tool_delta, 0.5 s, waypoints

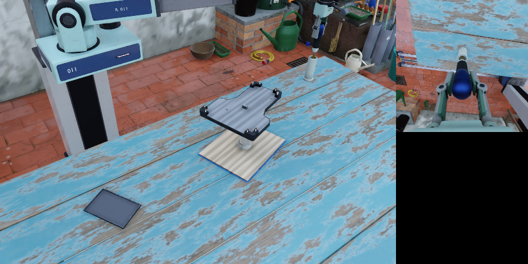R 521 649 1427, 1 100 2, -72 2 -69, 34. Base. Camera 878, 0 65 76, 100 0 0

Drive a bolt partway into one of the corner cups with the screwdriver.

R499494414498501500466 B500500500
